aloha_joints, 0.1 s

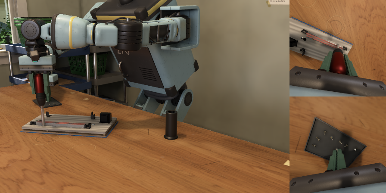R joints 78 50 -63 117 -113 101 30, 419 -248 16, -8 -5 -100, 49 -87 0, 2. L joints 117 13 -83 64 -95 94 -84, 615 77 149, 0 0 -100, 70 -71 0, 33. Torso joints 377. Base. Camera 1118 1070 409, -69 -67 -26, -69 72 0
[2.035, 0.224, -1.457, 1.124, -1.655, 1.646, -1.469, 0.30, 1.363, 0.867, -1.093, 2.040, -1.965, 1.755, 0.530, 0.02, 0.377, 0.000, 0.000, 0.000]

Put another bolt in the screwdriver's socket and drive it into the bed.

[2.030, 0.224, -1.458, 1.122, -1.656, 1.641, -1.472, 0.21, 1.367, 0.869, -1.088, 2.043, -1.956, 1.756, 0.525, 0.02, 0.377, 0.000, 0.000, 0.000]
